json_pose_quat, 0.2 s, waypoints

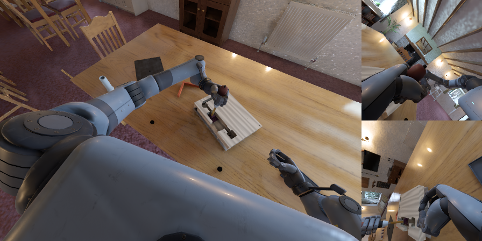R 360 -286 121, 35 94 1, 77 -29 -56, 0, tips 18 39 107, 24 50 109, 6 43 72, -13 41 64. L 440 -25 231, -97 -24 5, -24 97 -4, 0, tips 38 -59 105, 24 -37 70, 6 -36 69, -13 -33 63. Base. Head 21 62. Camera 110 23 649, 43 17 -88, 36 -93 0
{"right": {"position": [0.360, -0.286, 0.121], "rotation": [0.558, -0.672, -0.211, -0.439], "gripper": 0.000, "thumb": [0.018, 0.039, 0.107], "index": [0.024, 0.050, 0.109], "middle": [0.006, 0.043, 0.072], "ring": [-0.013, 0.041, 0.064]}, "left": {"position": [0.440, -0.025, 0.231], "rotation": [0.718, 0.071, -0.685, 0.100], "gripper": 0.000, "thumb": [0.038, -0.059, 0.105], "index": [0.024, -0.037, 0.070], "middle": [0.006, -0.036, 0.069], "ring": [-0.013, -0.033, 0.063]}, "base": [0.000, 0.000, 0.000], "head": [0.366, 1.086]}

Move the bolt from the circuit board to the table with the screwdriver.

{"right": {"thumb": [0.018, 0.040, 0.107], "index": [0.024, 0.050, 0.108]}, "left": {"position": [0.439, -0.025, 0.231], "rotation": [0.715, 0.068, -0.689, 0.102], "thumb": [0.037, -0.062, 0.103], "index": [0.021, -0.045, 0.057], "middle": [0.010, -0.047, 0.059], "ring": [-0.010, -0.044, 0.053]}}
